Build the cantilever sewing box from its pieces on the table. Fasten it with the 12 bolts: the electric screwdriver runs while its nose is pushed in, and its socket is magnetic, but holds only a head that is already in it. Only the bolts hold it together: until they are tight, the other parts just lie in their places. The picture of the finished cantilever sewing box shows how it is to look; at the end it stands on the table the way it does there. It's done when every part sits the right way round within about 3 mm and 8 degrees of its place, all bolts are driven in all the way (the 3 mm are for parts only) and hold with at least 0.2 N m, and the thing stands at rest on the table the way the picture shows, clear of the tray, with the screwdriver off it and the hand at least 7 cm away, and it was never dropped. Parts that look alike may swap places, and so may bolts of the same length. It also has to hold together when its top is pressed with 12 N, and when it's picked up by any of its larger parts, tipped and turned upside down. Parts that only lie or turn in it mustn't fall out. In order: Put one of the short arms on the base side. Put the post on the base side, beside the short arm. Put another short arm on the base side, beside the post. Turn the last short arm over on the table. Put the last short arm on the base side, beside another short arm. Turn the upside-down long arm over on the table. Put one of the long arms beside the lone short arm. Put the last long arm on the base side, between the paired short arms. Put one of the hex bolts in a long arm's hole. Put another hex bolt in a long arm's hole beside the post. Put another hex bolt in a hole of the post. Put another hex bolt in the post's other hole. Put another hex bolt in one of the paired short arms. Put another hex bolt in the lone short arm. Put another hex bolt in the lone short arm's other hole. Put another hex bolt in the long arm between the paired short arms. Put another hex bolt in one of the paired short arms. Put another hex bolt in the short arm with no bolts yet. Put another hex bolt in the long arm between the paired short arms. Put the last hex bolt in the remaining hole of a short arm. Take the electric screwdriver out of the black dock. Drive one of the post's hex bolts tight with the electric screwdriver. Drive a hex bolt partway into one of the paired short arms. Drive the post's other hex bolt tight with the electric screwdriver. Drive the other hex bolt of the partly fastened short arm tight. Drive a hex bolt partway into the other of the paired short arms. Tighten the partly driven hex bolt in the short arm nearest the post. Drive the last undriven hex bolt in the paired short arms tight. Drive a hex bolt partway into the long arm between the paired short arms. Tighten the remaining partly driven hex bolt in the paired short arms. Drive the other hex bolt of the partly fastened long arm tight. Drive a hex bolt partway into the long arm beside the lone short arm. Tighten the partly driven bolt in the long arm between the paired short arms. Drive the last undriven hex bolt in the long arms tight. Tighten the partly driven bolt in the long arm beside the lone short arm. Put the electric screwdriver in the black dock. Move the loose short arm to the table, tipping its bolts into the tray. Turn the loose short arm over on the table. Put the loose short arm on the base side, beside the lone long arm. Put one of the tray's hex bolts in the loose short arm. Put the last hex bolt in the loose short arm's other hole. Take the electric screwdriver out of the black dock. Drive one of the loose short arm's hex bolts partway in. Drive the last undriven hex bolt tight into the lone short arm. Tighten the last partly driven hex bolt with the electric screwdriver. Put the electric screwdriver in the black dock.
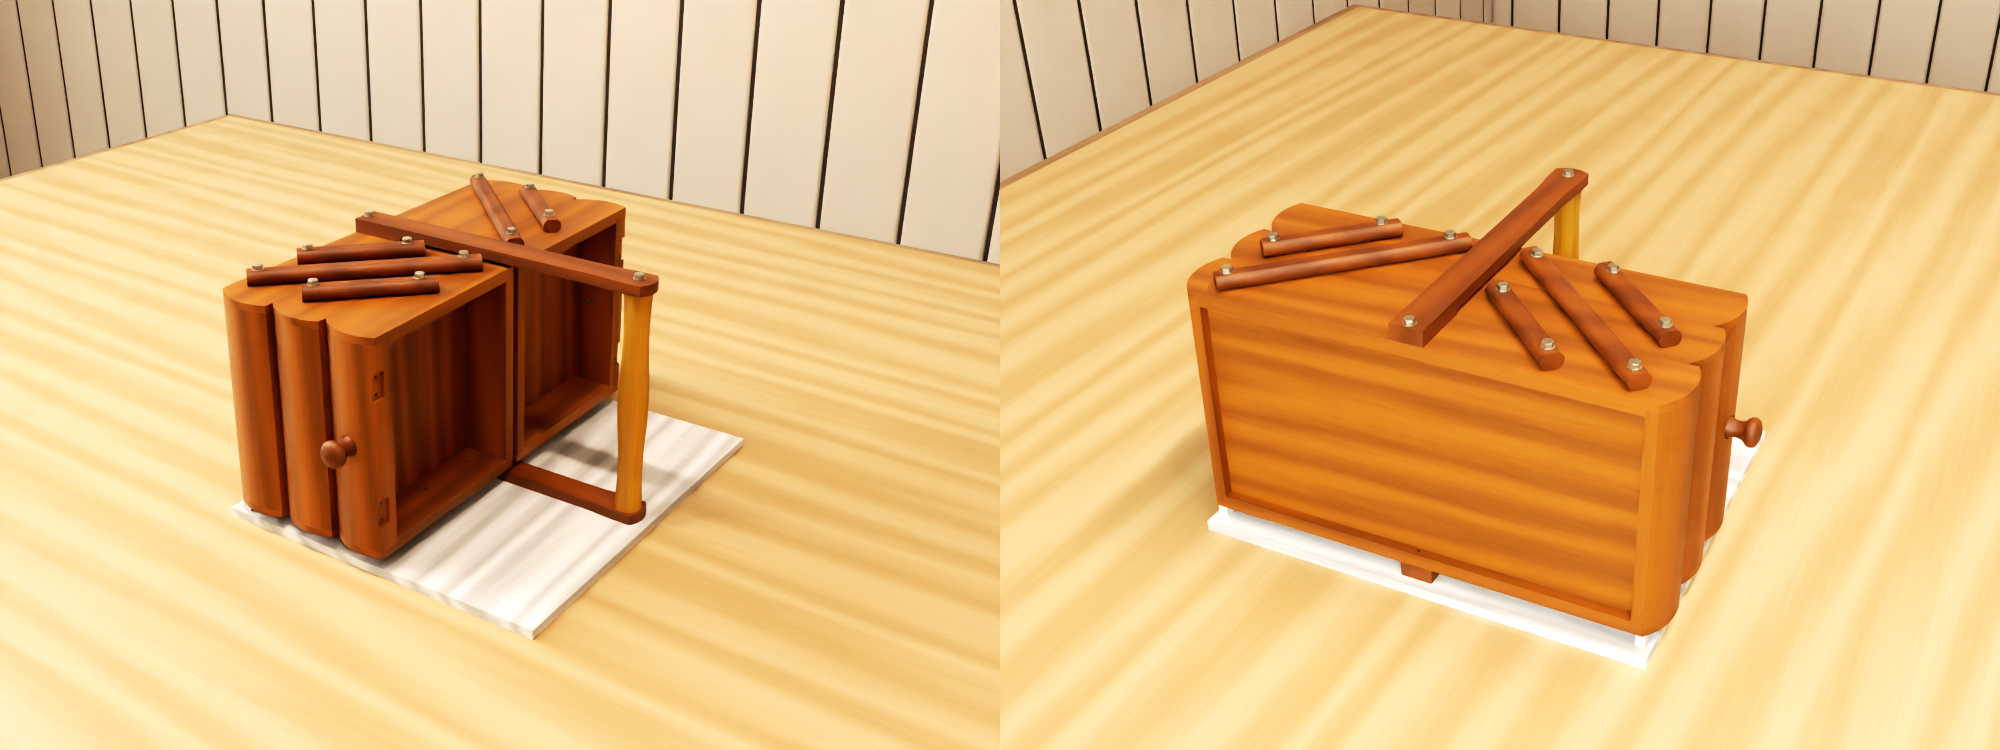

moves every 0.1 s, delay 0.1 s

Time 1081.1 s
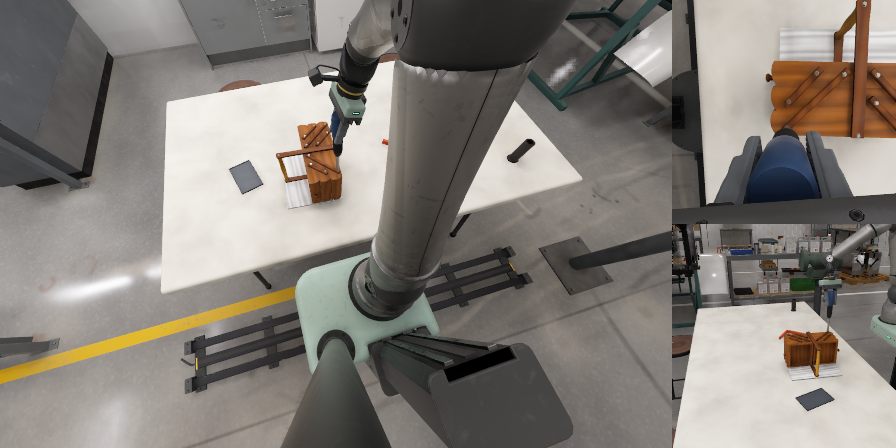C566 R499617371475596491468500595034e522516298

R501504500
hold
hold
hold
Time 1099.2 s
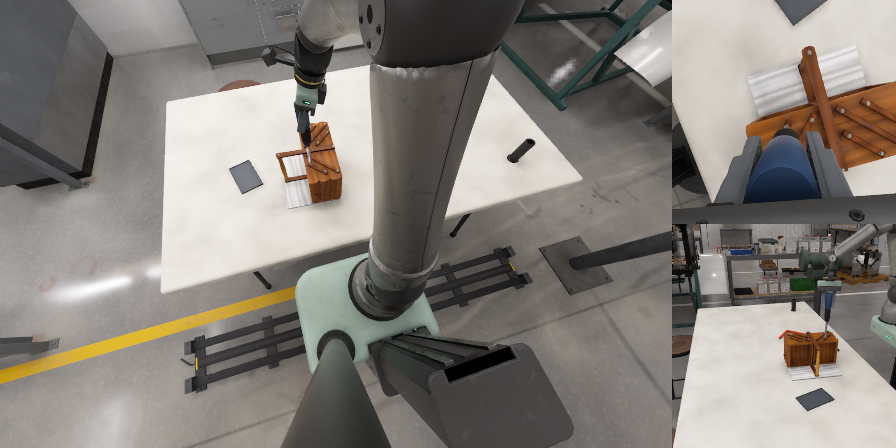C566 R476613378474596499499500600034e517517300

hold
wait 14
R499499501
R498499501
hold
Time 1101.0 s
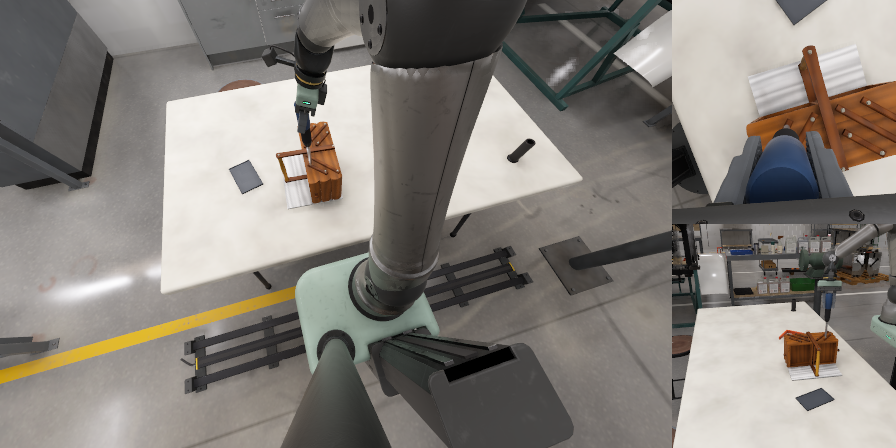C566 R476613378474597499499501600034e517517301

hold
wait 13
R501499500
hold
hold
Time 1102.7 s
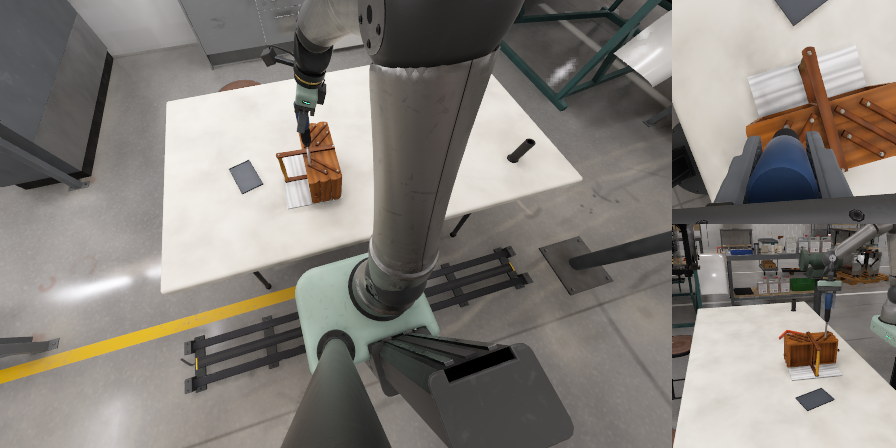C566 R476613378474597499499501600034e517517301

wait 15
R501500500
R501502500
R500503500e500505500
R500501500
hold
